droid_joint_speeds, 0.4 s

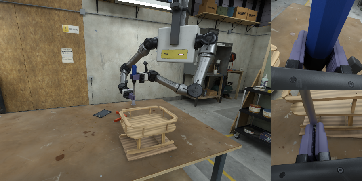R joints -6 51 -35 105 144 -29 67, 363 -205 219, 43 88 -19, 90 -44 0, 2. L joints 21 -1 -77 106 -54 -57 -115, 379 -198 379, 88 -48 -1, -48 -88 0, 32. Torso joints 542. Base. Camera 1157 301 519, -83 -50 -25, -52 85 3

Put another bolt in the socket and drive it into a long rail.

[-0.18, -0.31, 0.38, -0.17, -0.09, -0.39, -0.05, 0.95, 0.00, 0.00, 0.00, 0.00, 0.00, 0.00, 0.00, 0.79, 0.000, 0.000, 0.000, 0.000]
